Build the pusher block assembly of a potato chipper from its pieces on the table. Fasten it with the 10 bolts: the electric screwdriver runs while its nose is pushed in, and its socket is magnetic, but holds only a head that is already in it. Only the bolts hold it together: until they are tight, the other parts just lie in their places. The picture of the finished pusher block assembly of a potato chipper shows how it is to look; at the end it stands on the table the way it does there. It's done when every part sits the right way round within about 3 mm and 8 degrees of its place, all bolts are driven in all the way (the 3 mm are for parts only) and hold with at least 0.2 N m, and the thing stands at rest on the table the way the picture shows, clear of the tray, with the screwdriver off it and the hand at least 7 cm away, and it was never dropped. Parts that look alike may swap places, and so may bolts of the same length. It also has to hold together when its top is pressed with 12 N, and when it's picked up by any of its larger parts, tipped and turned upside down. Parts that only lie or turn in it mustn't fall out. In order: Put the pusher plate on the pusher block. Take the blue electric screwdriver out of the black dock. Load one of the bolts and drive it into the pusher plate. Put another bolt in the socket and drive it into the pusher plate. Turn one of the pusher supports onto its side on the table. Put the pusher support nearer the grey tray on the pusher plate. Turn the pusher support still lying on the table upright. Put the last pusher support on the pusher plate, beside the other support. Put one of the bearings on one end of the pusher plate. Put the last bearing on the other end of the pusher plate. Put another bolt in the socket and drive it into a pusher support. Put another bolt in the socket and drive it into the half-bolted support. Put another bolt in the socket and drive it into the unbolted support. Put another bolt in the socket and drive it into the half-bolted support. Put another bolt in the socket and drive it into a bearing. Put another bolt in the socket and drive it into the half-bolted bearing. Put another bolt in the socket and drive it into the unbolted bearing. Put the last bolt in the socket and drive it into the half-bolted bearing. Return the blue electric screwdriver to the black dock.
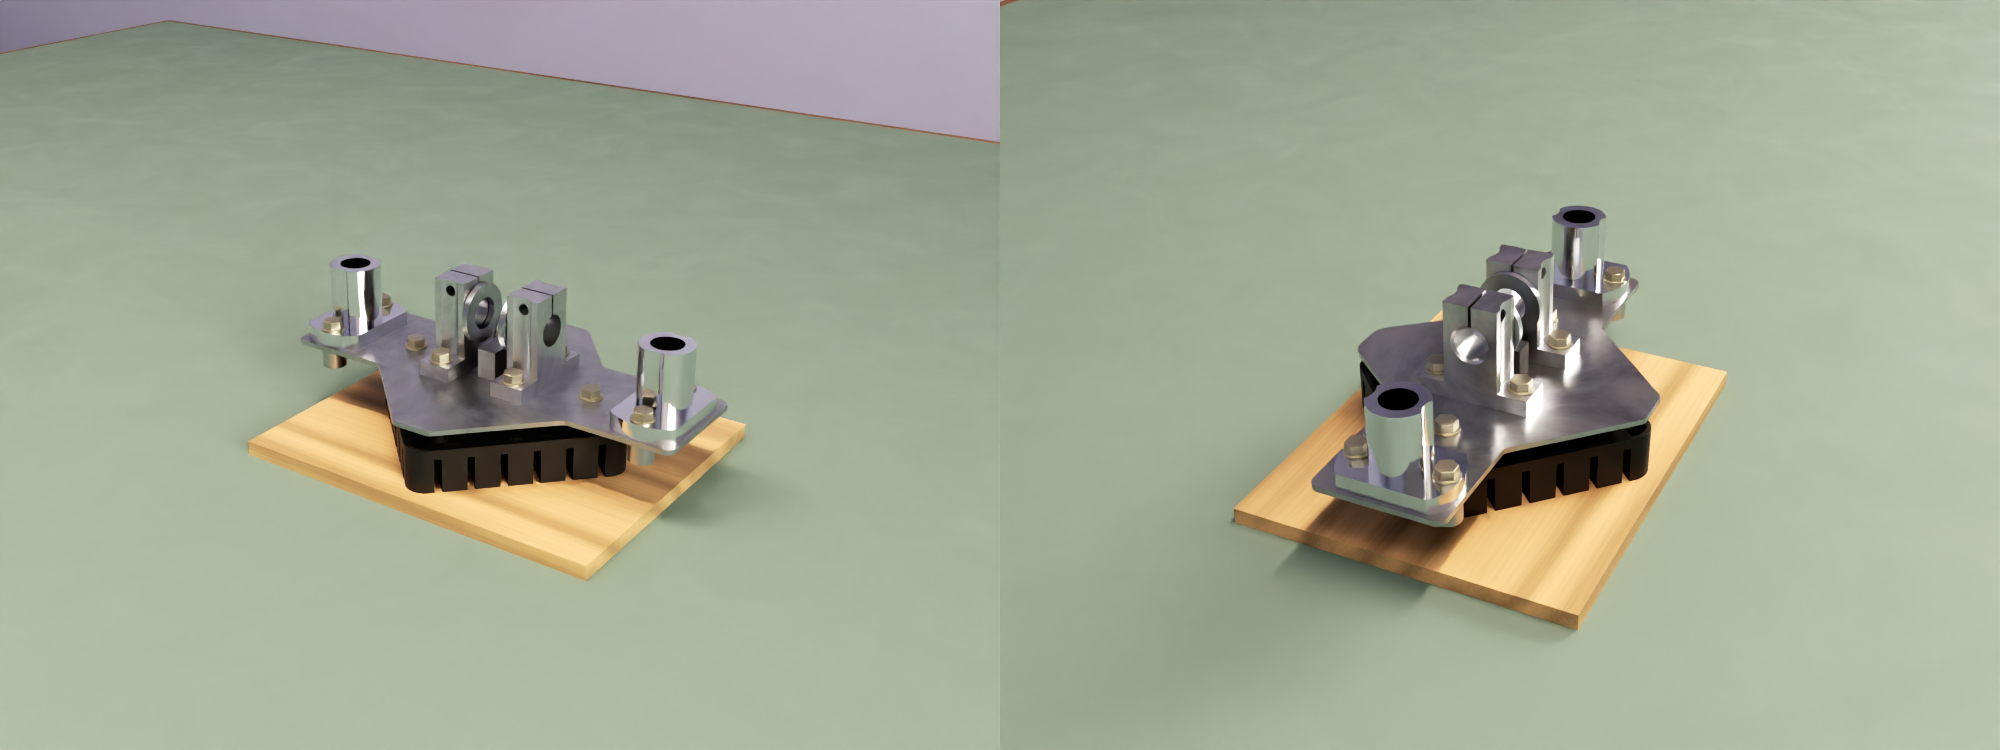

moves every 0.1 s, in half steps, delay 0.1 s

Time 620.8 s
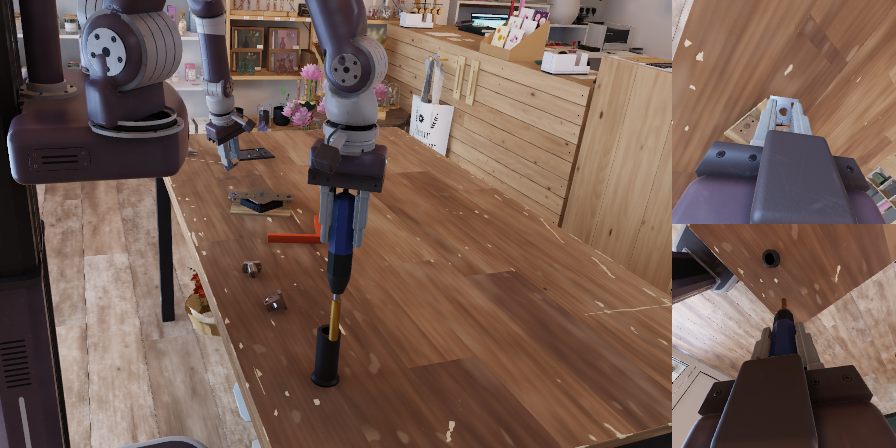C524 R508593443500600500599500485033e473477455 L437644667507598520567481572023e423524628

L506498486467492501500
L523496477479484487500
L538494468479470476500
L552494459476460465500
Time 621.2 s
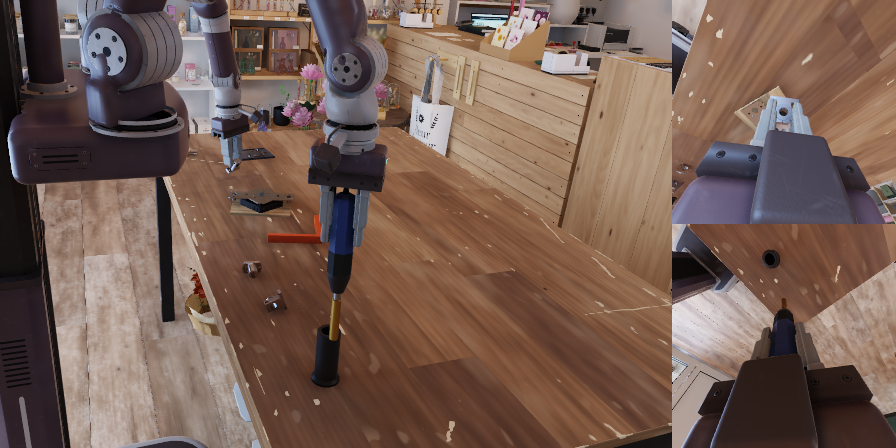C524 R508593443500600500599500485033e473477455 L442643662512599501557493582023e423526629

L561494453475456458500
L564494456476452456500
L564496459477450455500
L561502462482450459500
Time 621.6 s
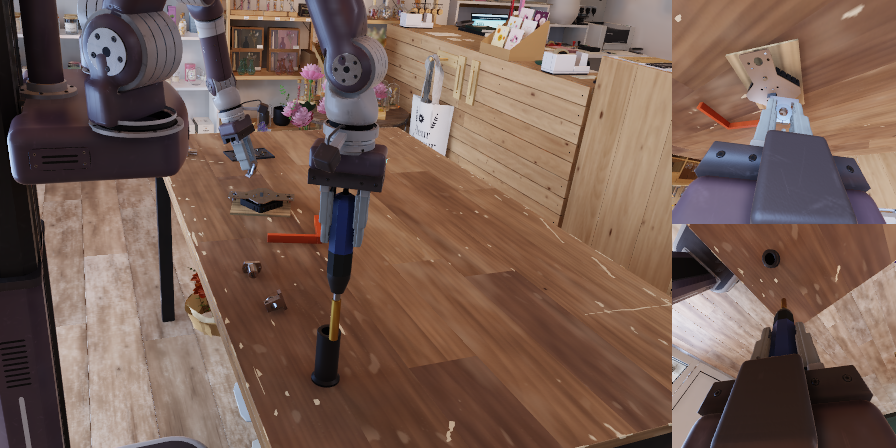C524 R508593443500600500599500485033e473477455 L456643653542590493523496597023e421528628

L552510465489454466500
L540518472493462476500
L520524483497478486500
L506528492500490494500
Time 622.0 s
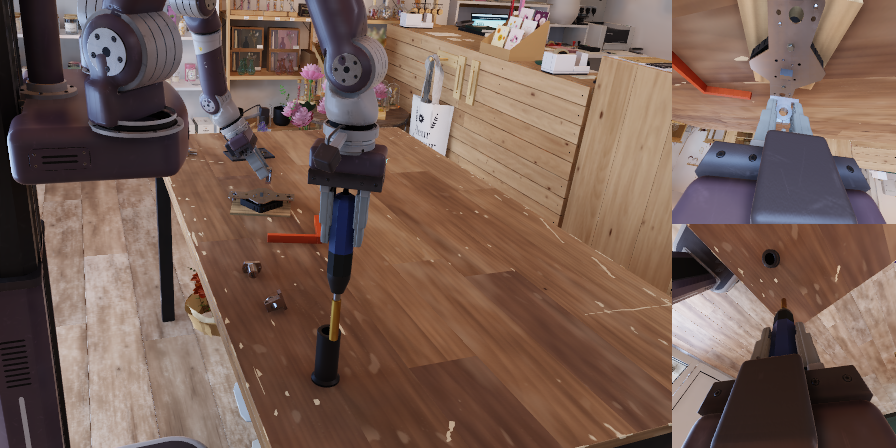C524 R508593443500600500599500485033e473477455 L465646648558581501497501600023e421535624

L499526496
L499520499
hold
hold
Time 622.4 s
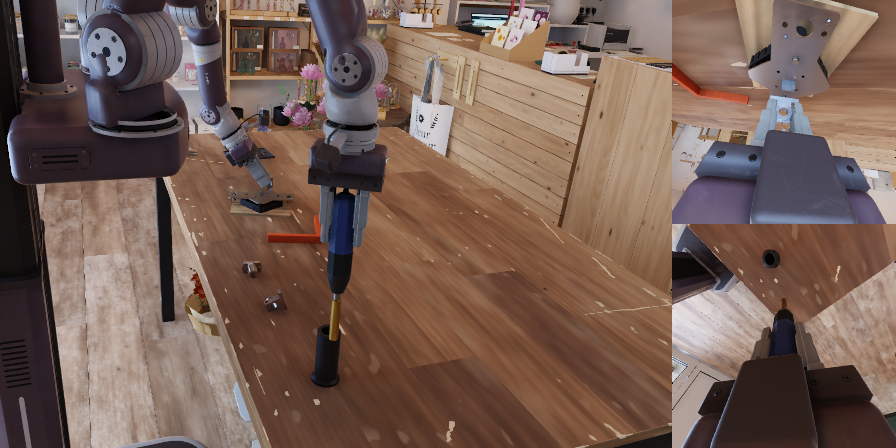C524 R508593443500600500599500485033e473477455 L465651647559581502495500600023e422539623

hold
hold
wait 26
L497502500
L496506499501502499500
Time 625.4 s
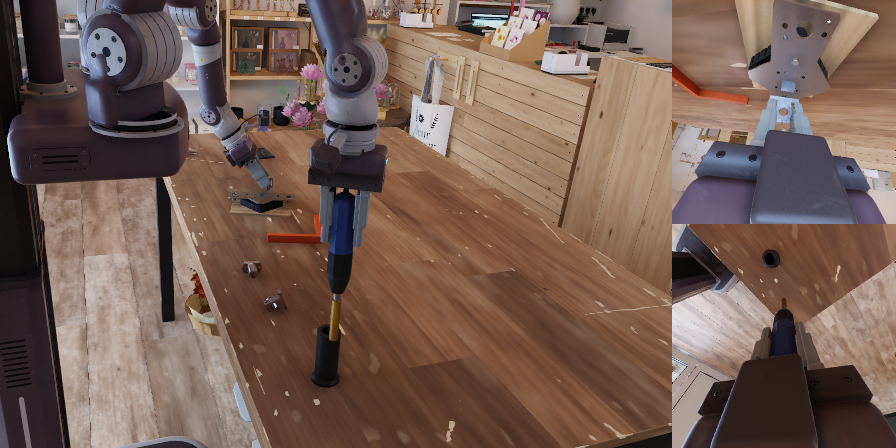C524 R508593443500600500599500485033e473477455 L465651647559581503495500600023e421539623

L494508500503502497500
L494510500503502497500
L493512499503502497500
L493510499
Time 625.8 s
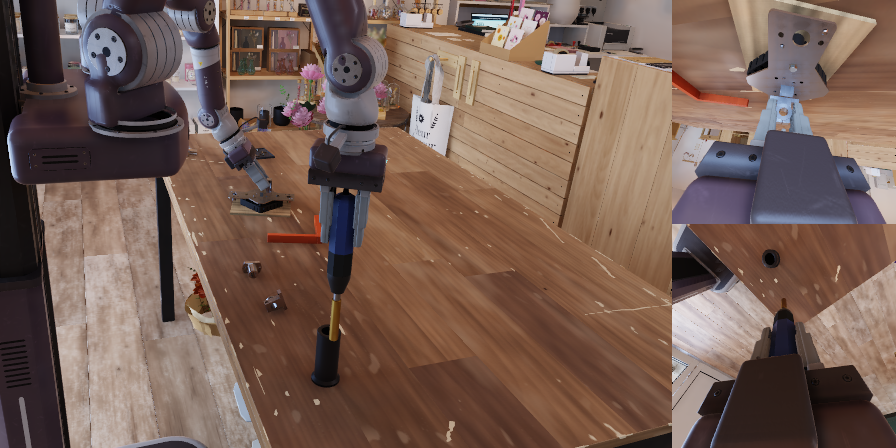C524 R508593443500600500599500485033e473477455 L464653647560580503497499600023e420542623

L496508499
L500506500
L499504499
hold
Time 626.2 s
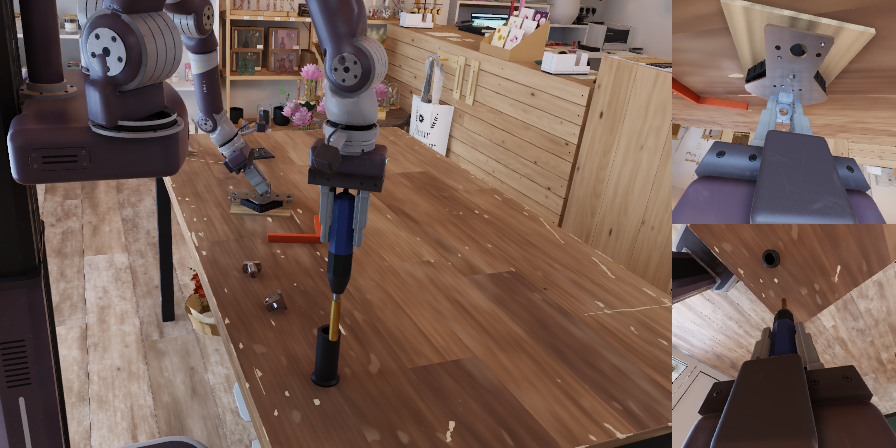C524 R508593443500600500599500485033e473477455 L464655647561580503497498600023e420544623

L497502497
hold
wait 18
L497502497500502500514
L497502497500502500510
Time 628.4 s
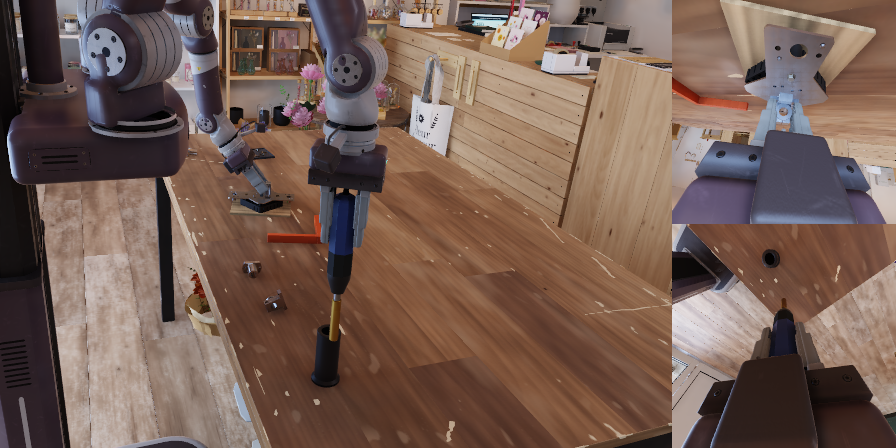C524 R508593443500600500599500485033e473477455 L463655647561579503497498600036e420544623

L499500499
hold
L499498499
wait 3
L497496500
L493490499
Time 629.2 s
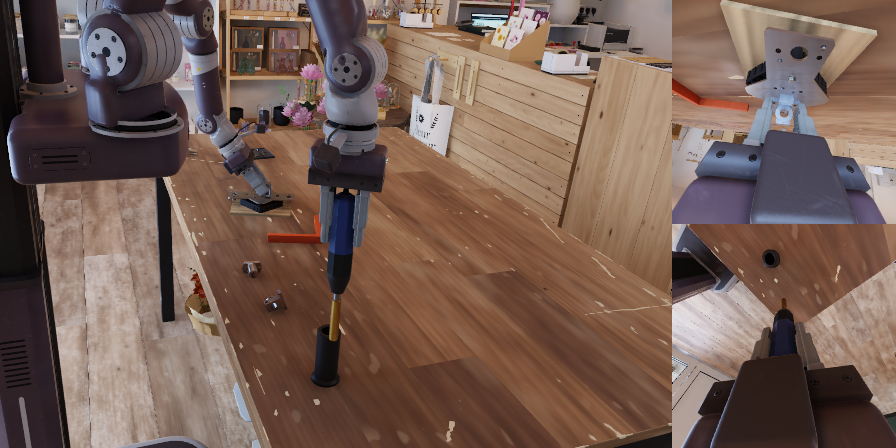C524 R508593443500600500599500485033e473477455 L464655647561579503498498600033e420544623

L489480497
L486464497
L484452499
L484442499
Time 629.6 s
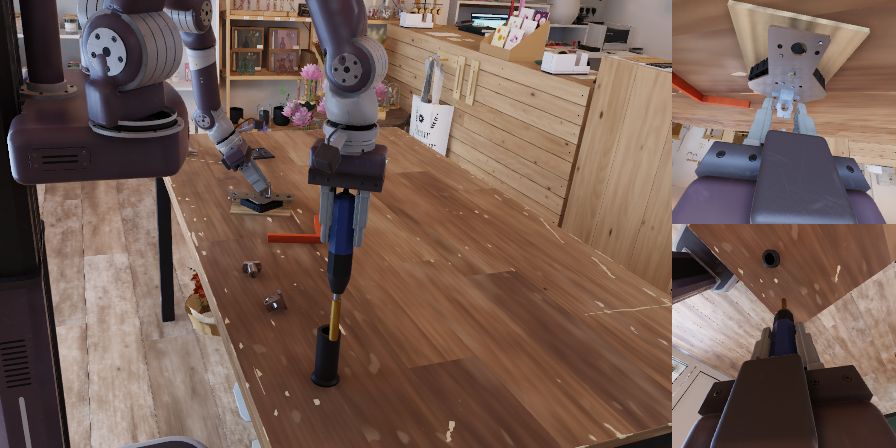C524 R508593443500600500599500485033e473477455 L461650647561579503498498600033e418537623

L487442501
L492454500499500501500
L494468500
L497484500
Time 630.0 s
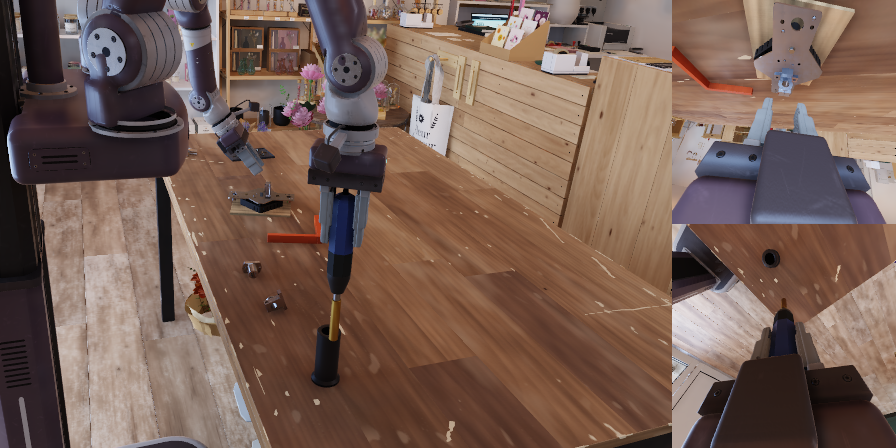C524 R508593443500600500599500485033e473477455 L459640647560580503497498600033e417528623

hold
hold
L499498499
hold
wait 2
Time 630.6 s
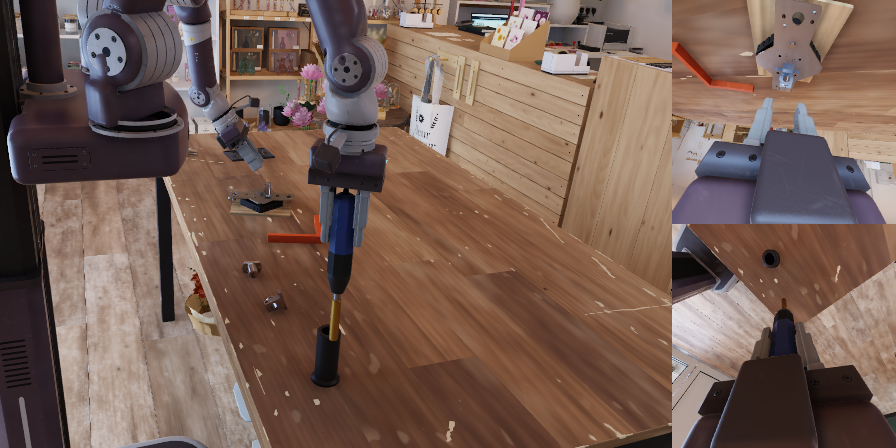C524 R508593443500600500599500485033e473477455 L459639647560580503498498600033e417527623

hold
hold
hold
hold
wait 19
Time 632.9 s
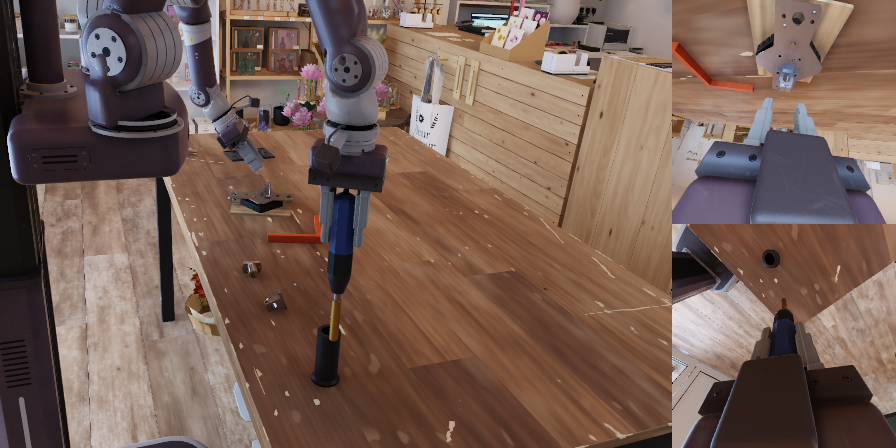C524 R508593443500600500599500485033e473477455 L459639647560580503498498600033e417527623

hold
hold
hold
hold
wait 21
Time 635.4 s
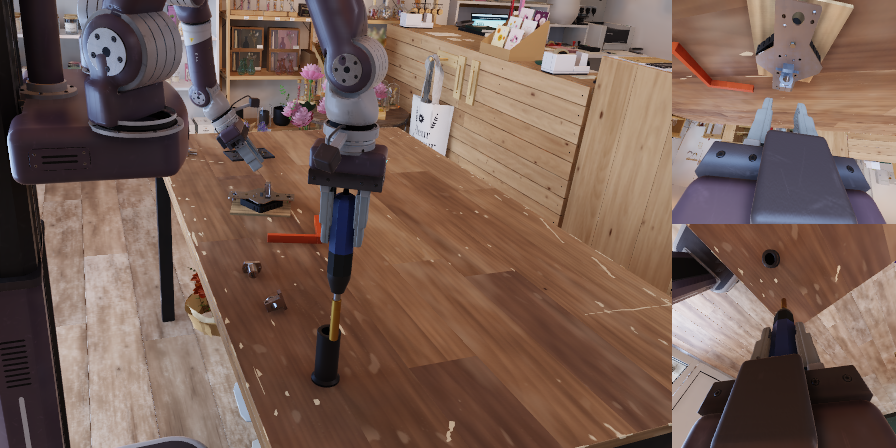C524 R508593443500600500599500485033e473477455 L459639647560580503498498600033e417527623

hold
hold
hold
hold
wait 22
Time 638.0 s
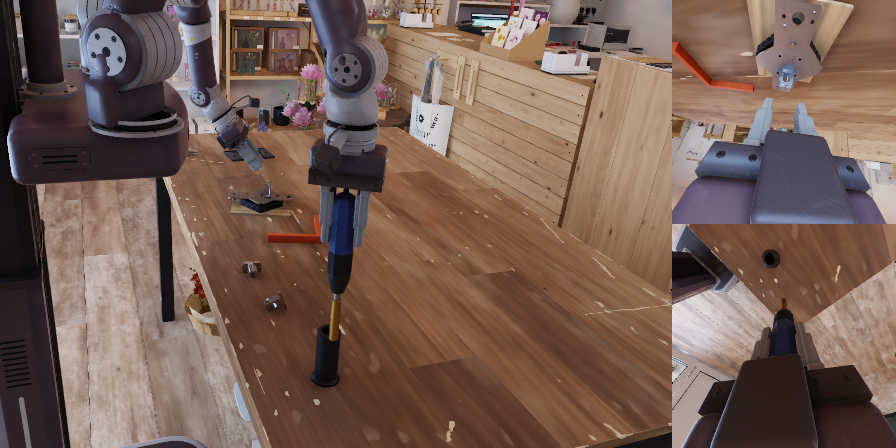C524 R508593443500600500599500485033e473477455 L459639647560580503498498600033e417527623

hold
hold
hold
hold
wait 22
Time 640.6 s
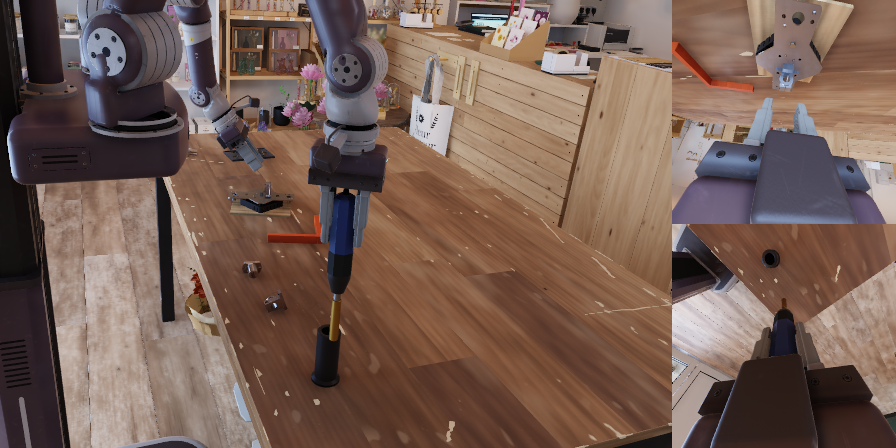C524 R508593443500600500599500485033e473477455 L459639647560580503498498600033e417527623

hold
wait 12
B498498500
B491492500
B482484500
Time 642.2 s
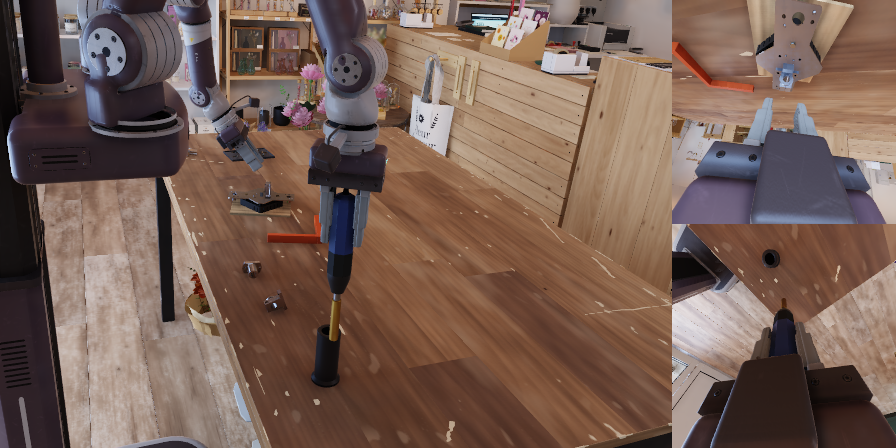C524 R508593442500600500599500485033e472477454 L459639647560580503498498600033e416527621

B474475500
B467468500
B460463499
B455459499
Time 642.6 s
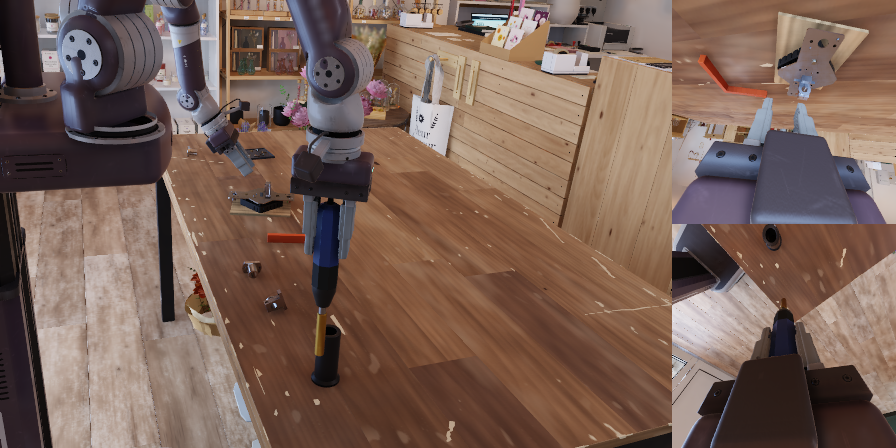C524 R501593427500600500599500485033e464477436 L452639631560580503498498600033e408527604

B453456500
B452454500
B452454500
B454457499
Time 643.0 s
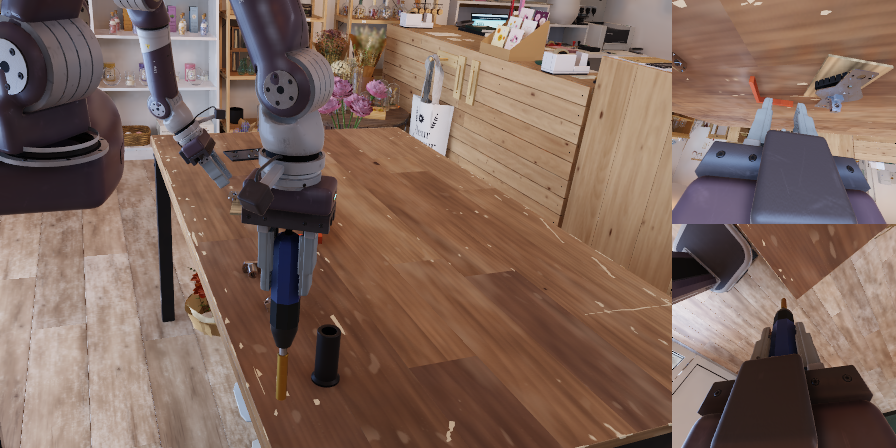C524 R489593402500600500599500485033e452477412 L440639606560580503498498600033e396527579

B457460499
B462464500
B469471500
B477478500
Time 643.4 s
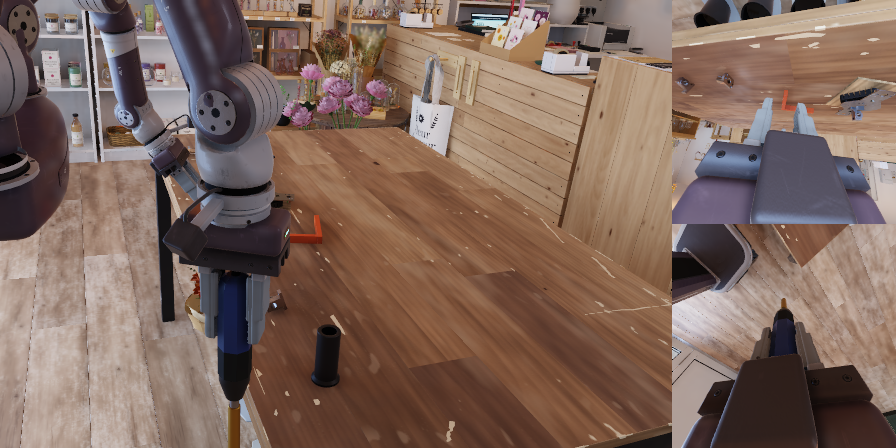C524 R478593380500600501599500485033e443477392 L430638584560580503498498600033e387527559

B486487500
B495495500
hold
hold
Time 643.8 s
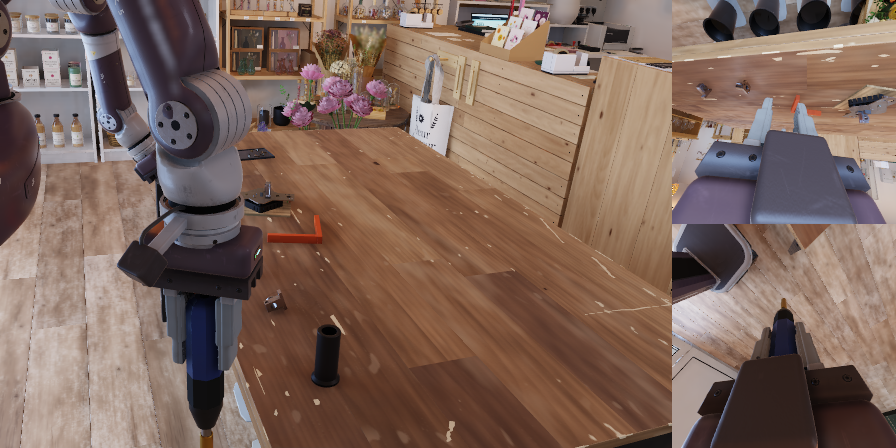C524 R475593374500600501599500484033e441477387 L427638578560580503498498600033e385528555

hold
hold
hold
hold
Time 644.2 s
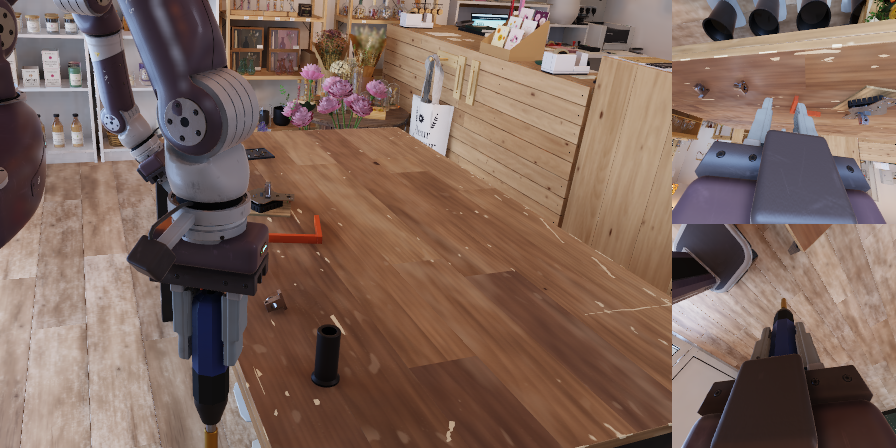C524 R476593374500600500599500485033e441477387 L427638579560580503498498600033e385527555

hold
hold
hold
hold
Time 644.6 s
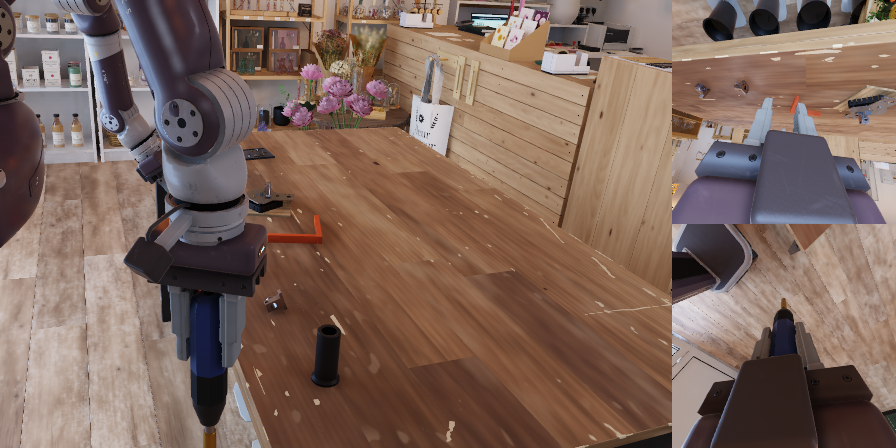C524 R476593374500600500599500485033e441477387 L427639579560580503498498600033e385527555

hold
hold
hold
hold
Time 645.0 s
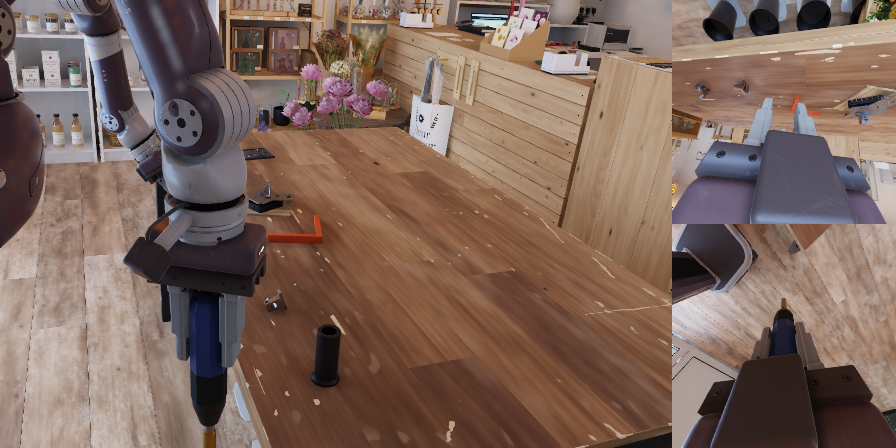C524 R476593374500600500599500485033e441477387 L427639579560580503498498600033e385527555

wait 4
L500498497500502500510
L503500489499510504500
L507502476500522508500
L517502460501538518500
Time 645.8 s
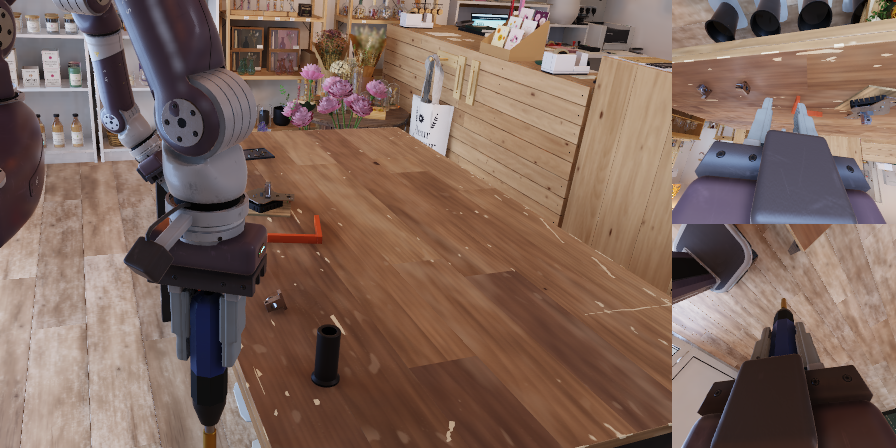C524 R476593374500600500599500485033e441477387 L428639577558581499503499600033e387527555

L524500445503554525500
L527500439506562528500
L527504439510564530500
L528504441513568530500
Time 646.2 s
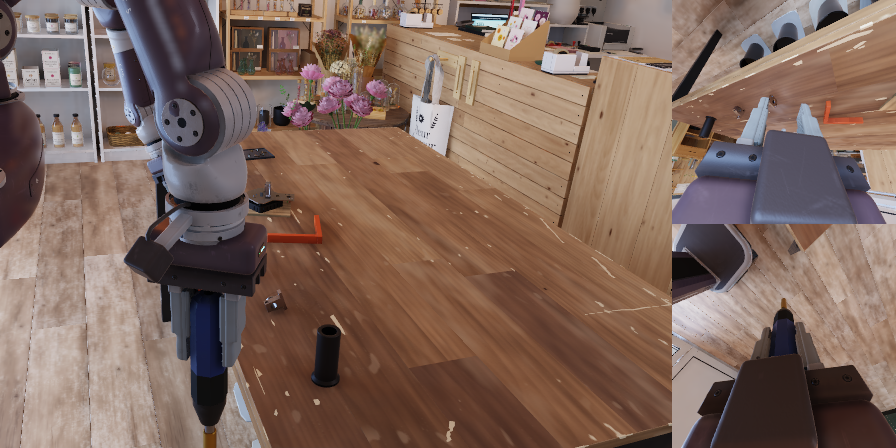C524 R476593374500600500599500485033e441477387 L433640566539590483542500591043e400523552

L526502443515566527500
L523502446520566525500
L521502448521566521500
L523500449521566518500
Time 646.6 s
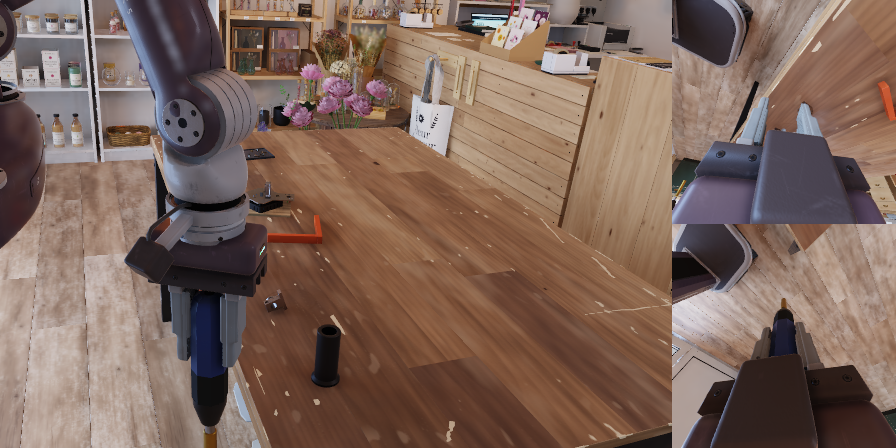C524 R476593374500600500599500485033e441477387 L439641554511598483579502561043e416520543

L521498453521562516500
L517498466516546510500
L513498479513532501500
L510500493518516484500
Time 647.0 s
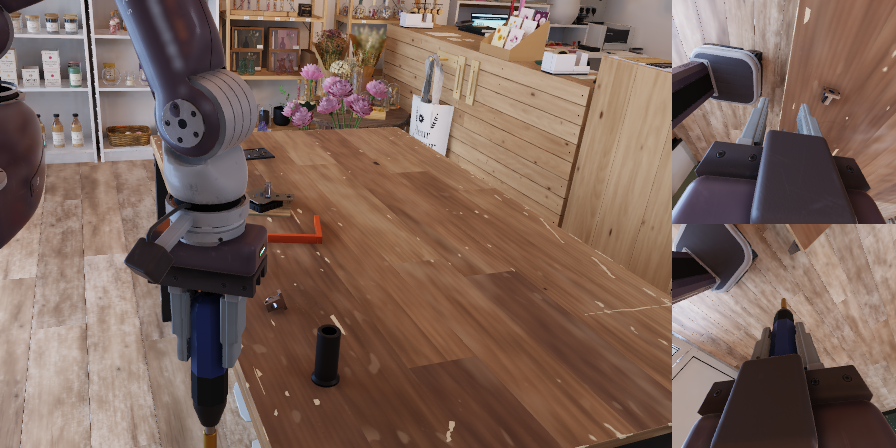C524 R476593374500600500599500485033e441477387 L443641545497600495596505526043e425518533

L508498503527504468500
L508496509531500458500
L510496507530502456500
L511498497524510470500
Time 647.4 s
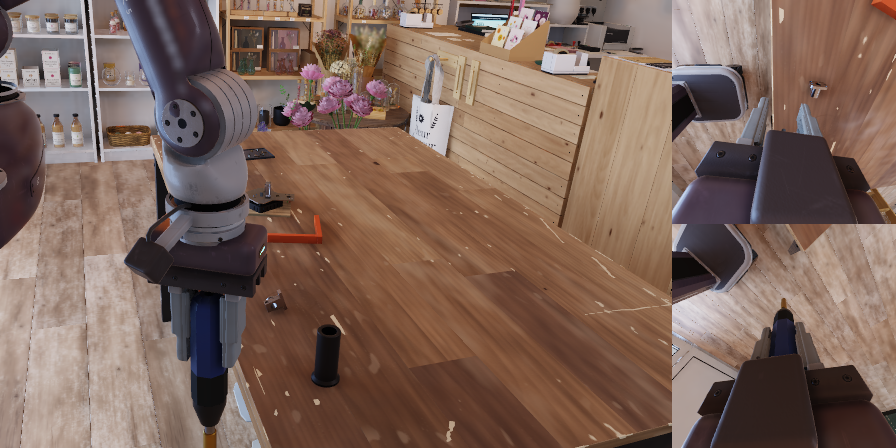C524 R476593374500600500599500485033e441477387 L446641546520597514596478519043e424517531

L514502486520520486500
L524508473523536492500
L534512460531552492500
L541512453538560490500
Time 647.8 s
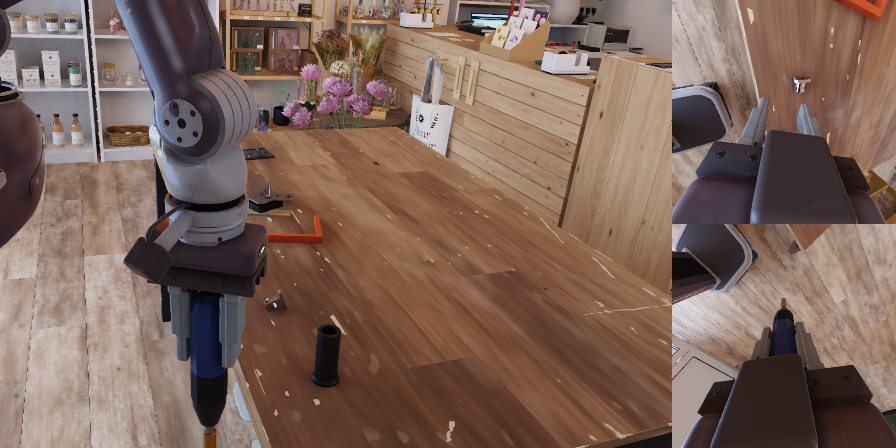C524 R476593374500600500599500485033e441477387 L450642542535591524594465495043e427521525

L541512448541562490500
L543512446542562489500
L544512445545560489500
L544514442547558490500
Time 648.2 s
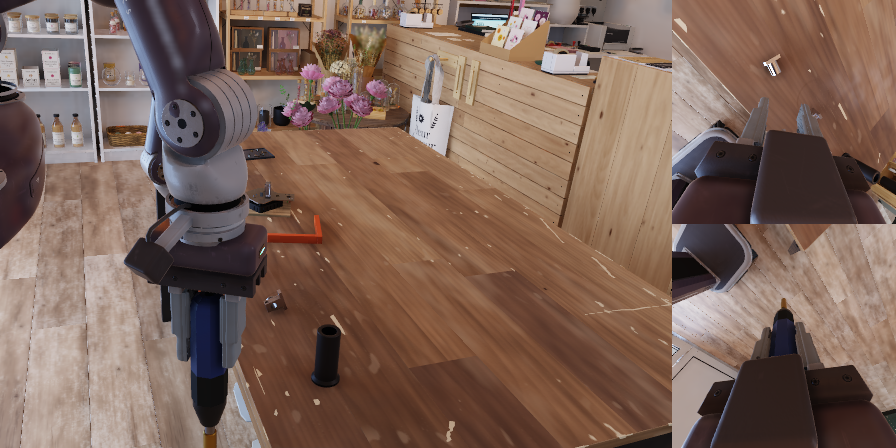C524 R476593374500600500599500485033e441477387 L460645531553579530577469445043e432532513

L543518441547556490500
L540522444547552490500
L534524449542544489500
L521526465531530492500
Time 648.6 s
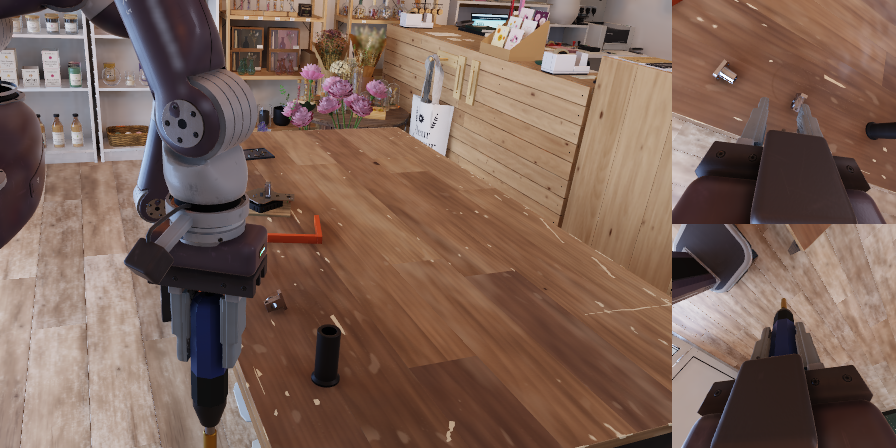C524 R476593374500600500599500485033e441477387 L470649519570565531547490412043e435545501

L510528479520518494500
L503528492508508497500
L499524499
L497514503
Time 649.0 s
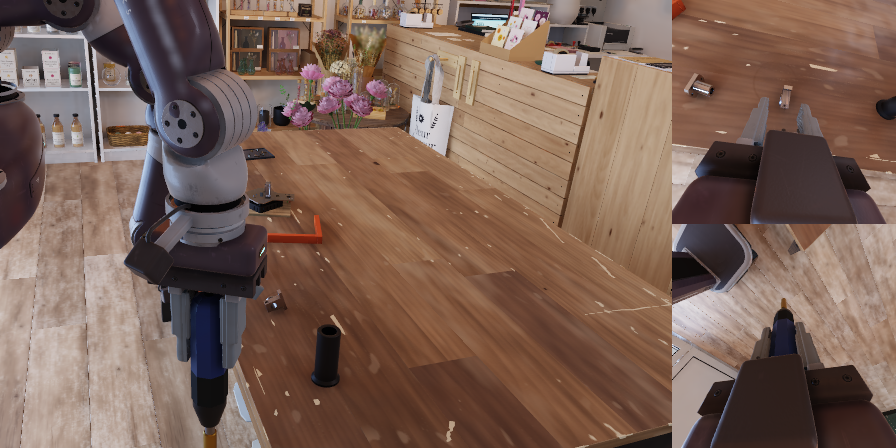C524 R476593374500600500599500485033e441477387 L472655515576558530536501407043e434554498

hold
hold
hold
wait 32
L499500501500502500487
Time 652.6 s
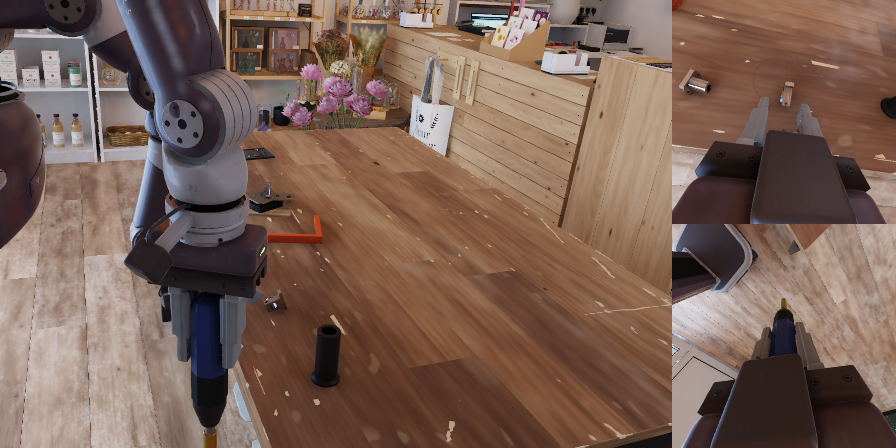C524 R476593374500600500599500485033e441477387 L472657515576558530536500407043e434554498

L501504501
L506508503
L511514503
L514518503500498497500
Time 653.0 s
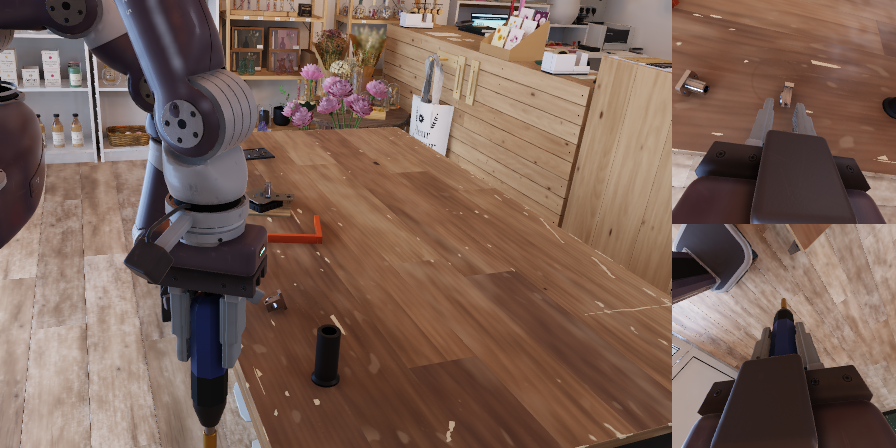C524 R476593374500600500599500485033e441477387 L474659515576558529536500407030e434556499

L518520504
L517520506
L514516506
L510512504
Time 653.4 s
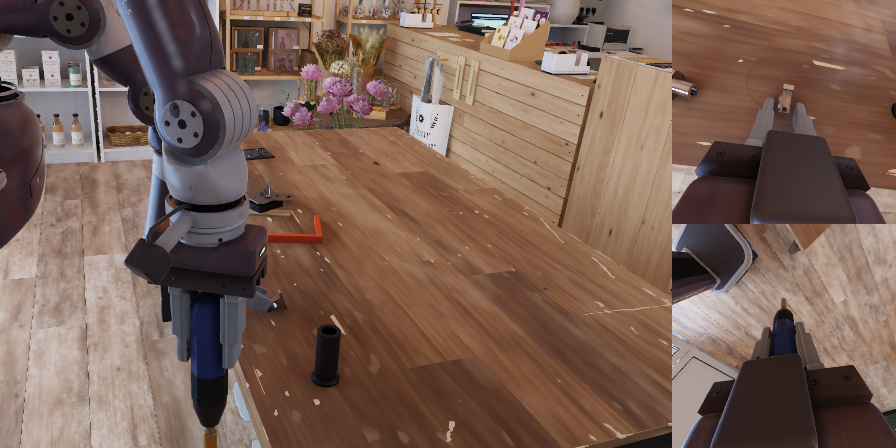C524 R476593374500600500599500485033e441477387 L478663516576557530536500407030e433561499

L506506503
L501502501
hold
hold
hold
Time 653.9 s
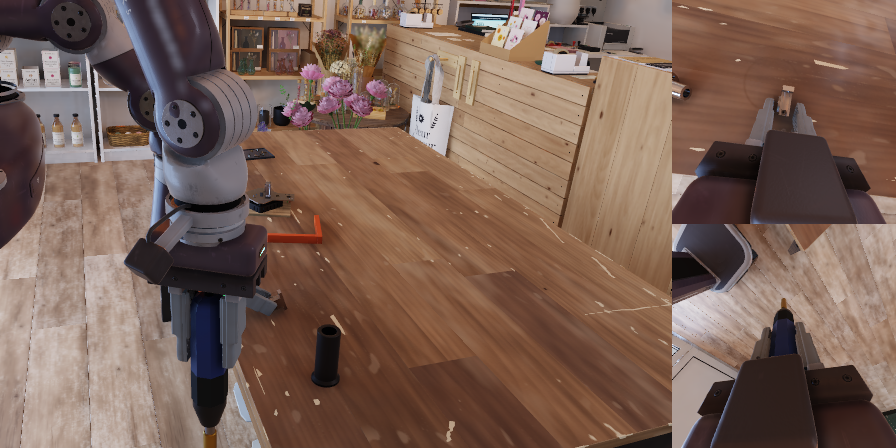C524 R476593374500600500599500485033e441477387 L479664516576558530536500407030e433562499

hold
L499498501500500500470
hold
hold
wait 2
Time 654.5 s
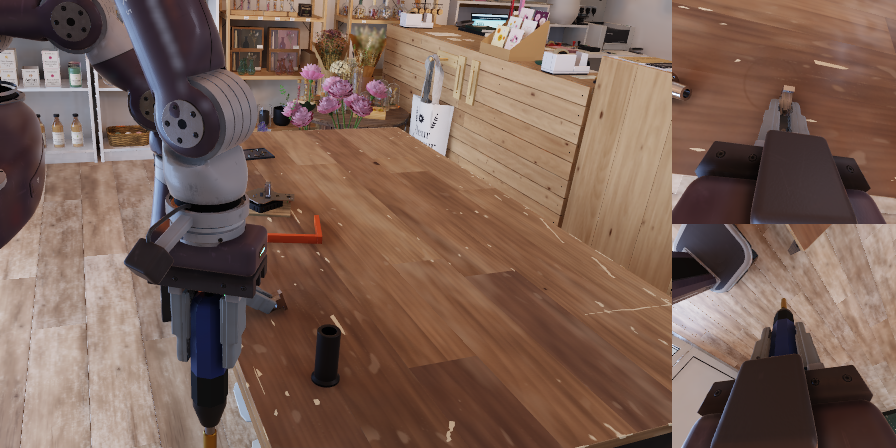C524 R476593374500600500599500485033e441477387 L479664516576558530536500407016e433562499

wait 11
L497494500
L497486500
L497472503499498499500
L499460504496496499500
L500456503490488496500
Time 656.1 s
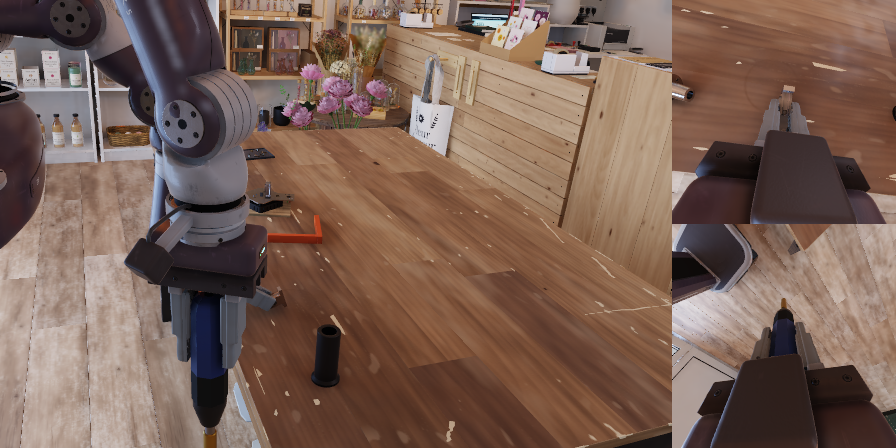C524 R476593374500600500599500485033e441477387 L479660517576558530537499407016e434557499

L499458501482474490500
L499470501473462482500
L500482503466450477500
L500492503460444474500
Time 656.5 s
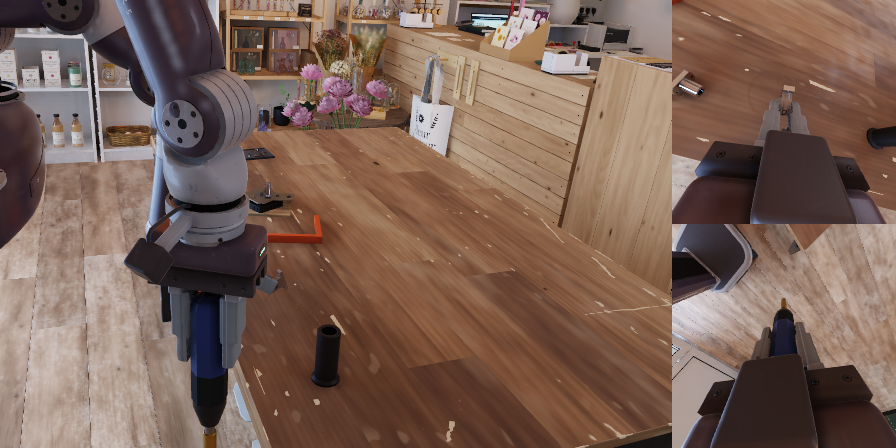C524 R476593374500600500599500485033e441477387 L479653517574556537555481419016e435552494

L503494503459442470500
L501494504460444466500
L499494504462444465500
L499492504462446462500
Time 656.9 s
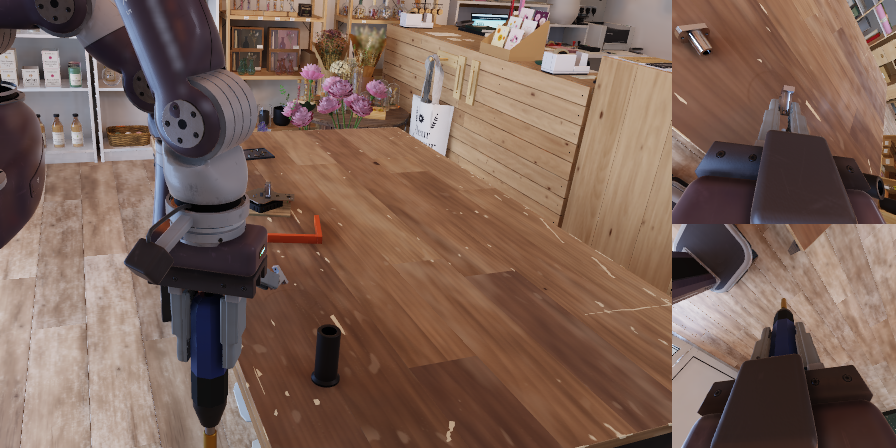C524 R476593374500600500599500485033e441477387 L480652517568553551573447458016e435553487

L500492503463446460500
L500494503465448459500
L499496501466448458500
L499496501466448455500
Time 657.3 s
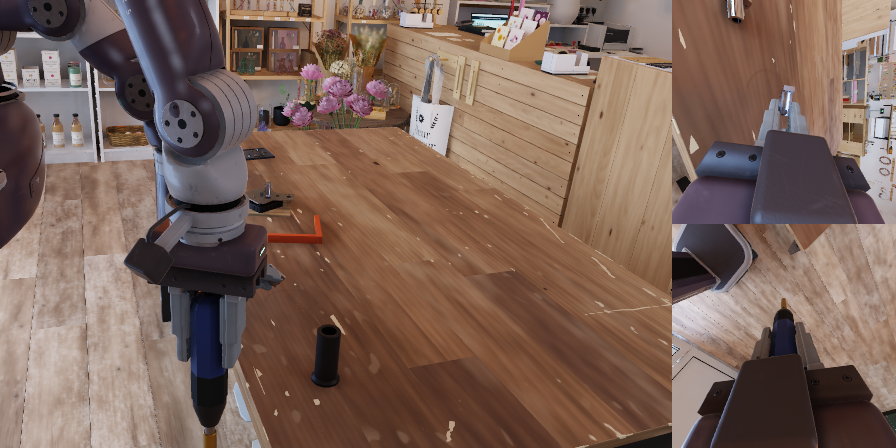C524 R476593374500600500599500485033e441477387 L480651518560549563561421503016e435555481

L500494503465448453500
L500494503466450455500
L499496501468450453500
L496496501469450452500
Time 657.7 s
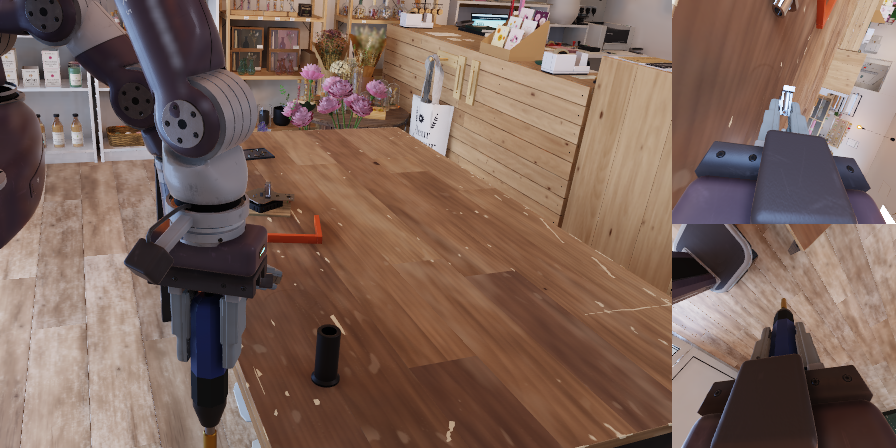C524 R476593374500600500599500485033e441477387 L481650518550547572523412542016e434557478

L496494501470450450500
L499494501470450450500
L499496501472450449500
L499498501472450449500
